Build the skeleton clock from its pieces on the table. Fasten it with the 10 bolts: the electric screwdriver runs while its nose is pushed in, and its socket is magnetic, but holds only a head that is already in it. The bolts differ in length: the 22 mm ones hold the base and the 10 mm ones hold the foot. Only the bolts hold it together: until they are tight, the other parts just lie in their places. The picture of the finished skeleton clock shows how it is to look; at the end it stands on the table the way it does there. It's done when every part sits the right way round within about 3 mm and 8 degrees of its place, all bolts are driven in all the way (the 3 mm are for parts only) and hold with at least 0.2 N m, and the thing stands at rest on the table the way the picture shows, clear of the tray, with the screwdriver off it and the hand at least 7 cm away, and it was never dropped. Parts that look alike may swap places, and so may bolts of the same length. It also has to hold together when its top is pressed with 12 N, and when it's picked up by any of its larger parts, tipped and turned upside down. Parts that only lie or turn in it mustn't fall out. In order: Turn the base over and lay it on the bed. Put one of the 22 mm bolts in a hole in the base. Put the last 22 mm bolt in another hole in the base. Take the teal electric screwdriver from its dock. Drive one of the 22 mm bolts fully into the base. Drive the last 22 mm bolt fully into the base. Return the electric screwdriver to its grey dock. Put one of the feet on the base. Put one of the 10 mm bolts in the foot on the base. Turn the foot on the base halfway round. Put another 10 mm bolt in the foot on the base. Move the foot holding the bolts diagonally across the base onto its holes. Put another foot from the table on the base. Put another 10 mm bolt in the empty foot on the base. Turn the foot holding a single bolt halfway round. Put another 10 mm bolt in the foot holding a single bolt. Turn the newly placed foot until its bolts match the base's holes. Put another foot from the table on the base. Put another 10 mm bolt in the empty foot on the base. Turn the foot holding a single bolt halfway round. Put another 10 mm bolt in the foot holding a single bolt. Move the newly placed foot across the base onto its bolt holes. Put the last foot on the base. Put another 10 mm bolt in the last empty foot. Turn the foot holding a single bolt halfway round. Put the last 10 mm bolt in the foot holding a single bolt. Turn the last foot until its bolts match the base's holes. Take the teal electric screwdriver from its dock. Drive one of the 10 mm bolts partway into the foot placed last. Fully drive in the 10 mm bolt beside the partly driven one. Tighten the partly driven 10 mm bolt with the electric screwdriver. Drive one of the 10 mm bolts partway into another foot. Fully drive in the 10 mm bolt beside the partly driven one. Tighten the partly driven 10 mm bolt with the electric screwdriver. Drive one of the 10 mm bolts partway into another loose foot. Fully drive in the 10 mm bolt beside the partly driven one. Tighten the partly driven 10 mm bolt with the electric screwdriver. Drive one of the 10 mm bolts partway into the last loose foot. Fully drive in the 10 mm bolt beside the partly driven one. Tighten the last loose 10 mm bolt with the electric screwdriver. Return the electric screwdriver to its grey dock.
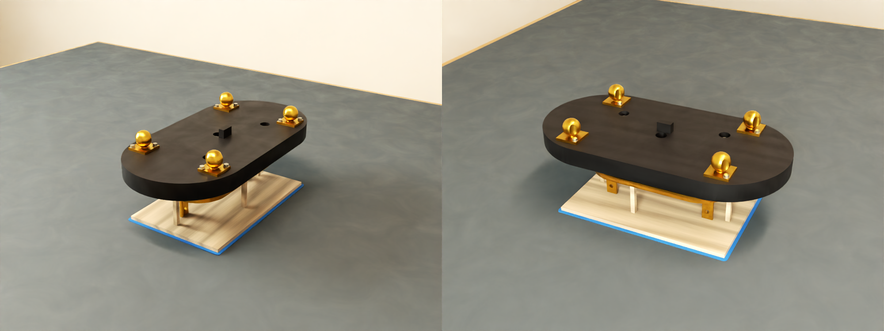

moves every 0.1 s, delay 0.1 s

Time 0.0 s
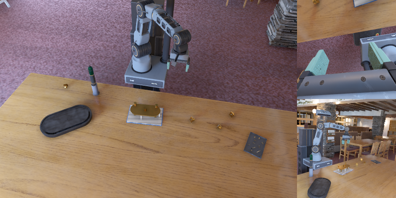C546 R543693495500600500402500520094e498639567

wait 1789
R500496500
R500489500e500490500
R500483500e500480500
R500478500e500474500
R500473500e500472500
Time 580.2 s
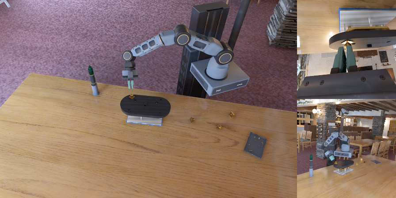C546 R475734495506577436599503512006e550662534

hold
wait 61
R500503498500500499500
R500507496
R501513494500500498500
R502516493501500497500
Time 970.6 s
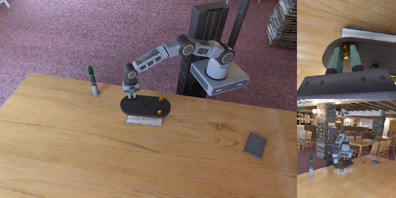C546 R476741486501600500598500521020e552667514

R500493500500491500500
R501494500500480500500
R501497500500471500500
R500499500500465501500
R500499500500463501500
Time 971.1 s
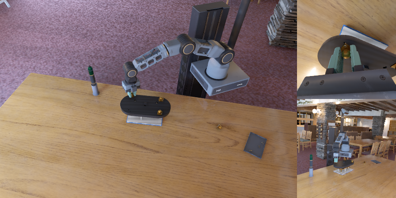C546 R476738486500600500585500553020e553666514

R500499500501463500500
R500500500501462500500
R500500500500462500500
R500499500500463500500
R500499500500463500500
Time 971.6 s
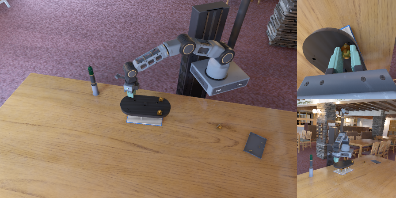C546 R476738486500600500528500596020e553665514

R500500500500463500500
R500500500500462500500
R500500500500462500500
R500500500500462500500
R500500500501463500500
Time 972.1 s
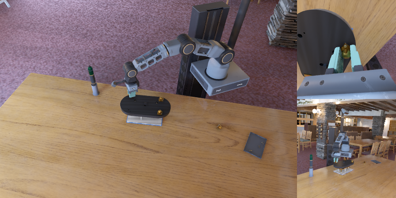C546 R476738486500600500458500591020e553666514

R500500500501463500500
R500500499500462500500
R500500500500463500500
R500500500500463500500
R500499500500463500500
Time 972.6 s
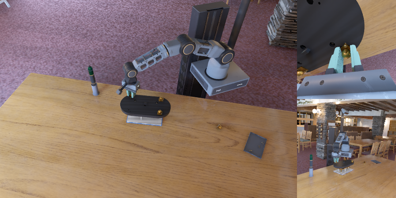C546 R476738486500600500409499541020e553666514

R501499501500466500500
R501500501501471500500
R500500500501478500500
R500500499500486500500
R500499500500494500500
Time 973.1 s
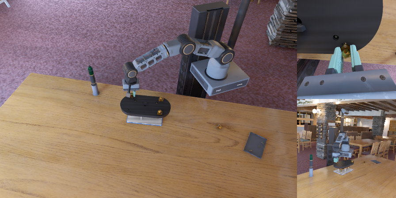C546 R476738486500600501401500488020e553666514

hold
R500500500500500500500
R500500500
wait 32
R500500500
R500502500
R500503500
R501504500
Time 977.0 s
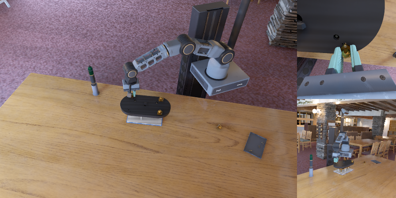C546 R476738486500600501401500485020e553666514

R501504501
R500502500
R500501500
hold
hold
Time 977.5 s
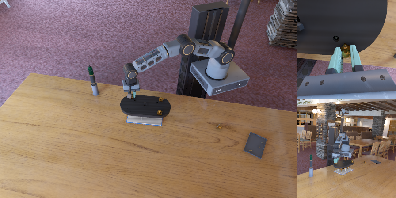C546 R476740486500600501401500485020e552666514

R500500500
hold
R500501500
hold
R500501500
R500502501
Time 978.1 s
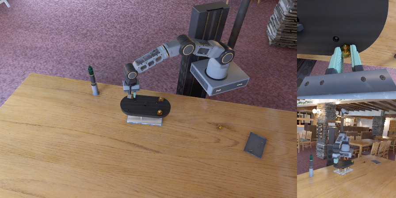C546 R476741486500600501401500485020e552667514

hold
hold
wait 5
R500501500500500500514
R500501500500500500512
hold
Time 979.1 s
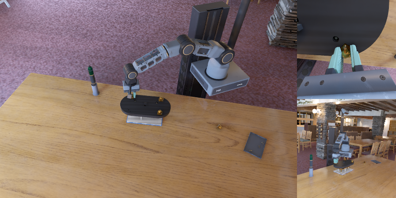C546 R476741486500600501401500485020e552667514

hold
R500498500
R500492500
R500488500
R500486500
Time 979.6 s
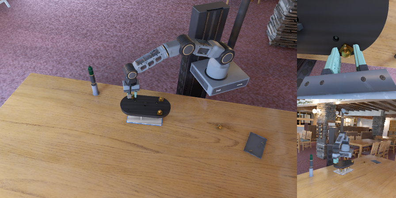C546 R476740486500600501401500485032e552666514

R500488499
R500493499
R500498500
hold
hold
hold
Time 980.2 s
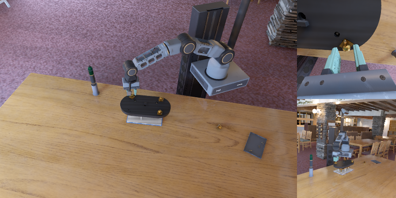C546 R476735486500600501401500485032e553664514

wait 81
R502499496500501500500
R505497491501502500503
R510494482502505499500
R515492472503509499497
R521494464503511500500
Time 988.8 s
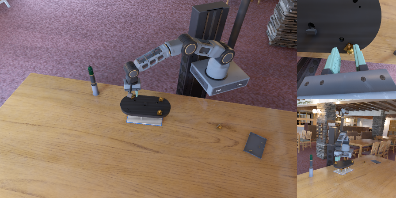C546 R479733480500600503400501491032e554664512

R527496458504513500496
R531497456505515501500
R533498457505515501496
R534497459505515502496
R536497460505515503500
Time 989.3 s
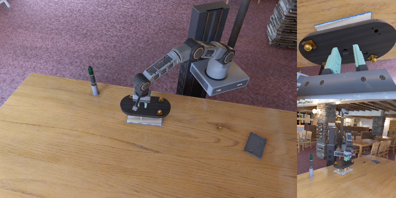C546 R495731457501599511402499518031e561663500

R537499461504515504500
R538503462504515504497
R539506465504514504500
R541508465504515505500
R542508468504515507500
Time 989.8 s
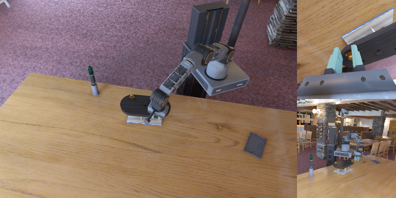C546 R516733436497598520411488544024e571663488

R543507470503514507500
R545505472502514508500
R546503474502515508496
R548502475502515509500
R548503476501514509500
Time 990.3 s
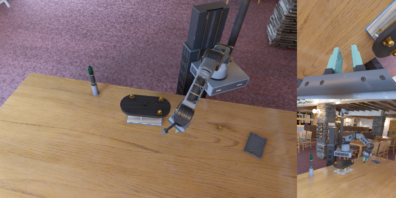C546 R540735420489596528430473566024e584664478

R549504478500514510500
R549505481500514511497
R550505483499514511500
R549505485498514511500
R550506487497513511500
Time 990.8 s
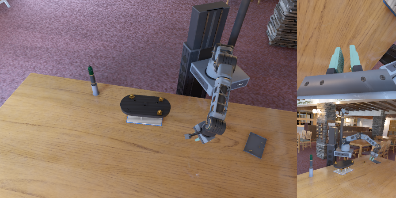C546 R568738408478592532457461581018e599666471

R551507489496513512497
R550508492495513512500
R551509493494513512500
R552510495494512512500
R551510497493512512500
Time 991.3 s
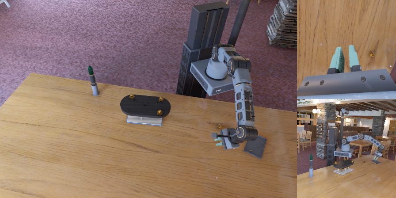C546 R596742403464588531488462592015e615668467

R551510500491512512500
R552509501490511512497
R552508503490511512500
R552508505489511511496
R550508507487510511500
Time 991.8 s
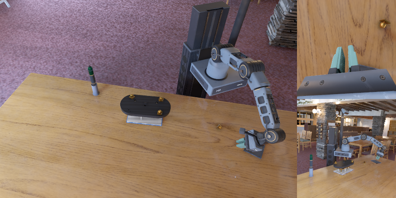C546 R625747403450583526516479597011e633671466

R547508508487510510500
R535512507490507507500
R519517505494504504500
R508516503
R502512501
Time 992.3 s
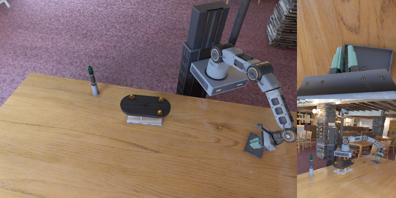C546 R644754407441579519530500595011e646676469

R500506500
R499503500
hold
hold
hold
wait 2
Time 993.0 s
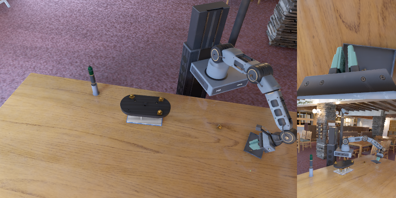C546 R644757407442579519530500595011e647678468

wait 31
R500504499500499500500
R501510499500497500500
R501514499500496500500
R501513498499495500500
R501509498
R500504500500499500500
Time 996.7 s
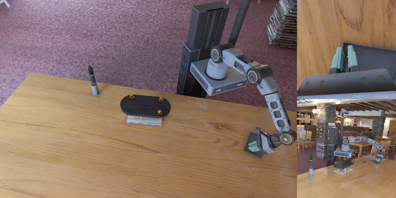C546 R644762406441579515524500597011e647681468

hold
R500499500
hold
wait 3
R500501500
R500503500
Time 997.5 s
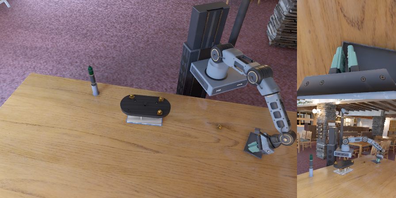C546 R644763406440579514524500597011e648681468

R500504500
R500504500
R500504500
R500505500
hold
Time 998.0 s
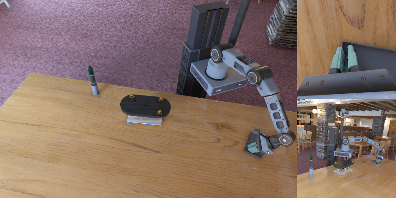C546 R644765406440579514524500597011e648683467

R500500500
hold
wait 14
R500500500500500500497
hold
hold
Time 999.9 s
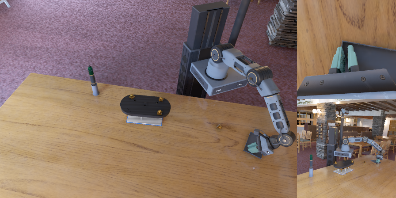C546 R644765406440579514524500597011e648683467

hold
R500500500500500500497
hold
hold
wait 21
R500498500
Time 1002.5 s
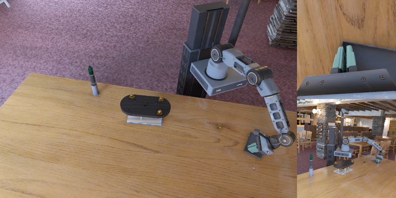C546 R644765406440579514524500597006e648683467

R500494500
R497488500501501499500
R492484500501502498500
R479485498502505496500
R464489497504508493500
